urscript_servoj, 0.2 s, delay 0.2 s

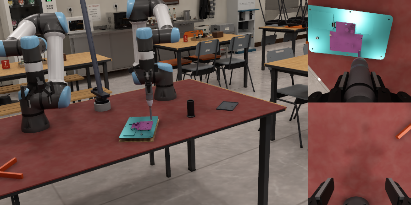R joints -27 -27 128 101 90 -28, 378 -437 986, 0 -1 -100, 0 -100 1, 81. L joints 25 4 106 110 90 -95, 455 87 971, 1 1 -100, -87 50 0, 36. Camera 1956 -728 1427, -83 47 -30, 50 86 -6
servoj([-0.4799, -0.4747, 2.2381, 1.7613, 1.5764, -0.4809]) # right
rq_move(14) # right
servoj([0.4429, 0.0765, 1.8477, 1.9243, 1.5792, -1.6503]) # left
rq_move(146) # left

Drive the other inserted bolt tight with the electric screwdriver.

servoj([0.5033, 0.1832, 1.6833, 1.8648, 1.5797, -1.5899]) # left
rq_move(176) # left
